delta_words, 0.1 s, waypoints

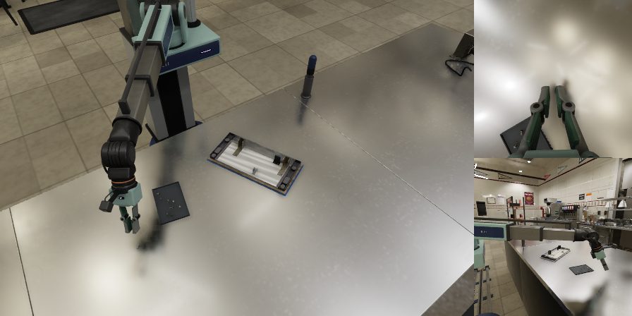R -315 818 463, 3 89 -46, -99 11 13, 11. Base. Camera 1647, -1 74 67, 100 1 0

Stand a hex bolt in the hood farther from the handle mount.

R right 19 down 3 away 18 tipnear 1 ccw 18 tipleft 19 B500500500
